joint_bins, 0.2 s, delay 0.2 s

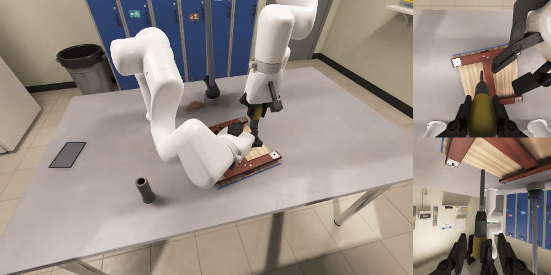R joints 12 46 -1 72 59 110 49, 520 -14 231, -68 68 -28, -70 -71 -4, 50. L joints 43 5 -9 105 2 70 34, 471 40 267, -1 -2 -100, 0 -100 2, 34. Camera 940 -231 658, -69 14 -71, 22 98 -2

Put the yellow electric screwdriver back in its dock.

130 125 129 134 129 124 128 142 128 128 128 128 128 128 128 0
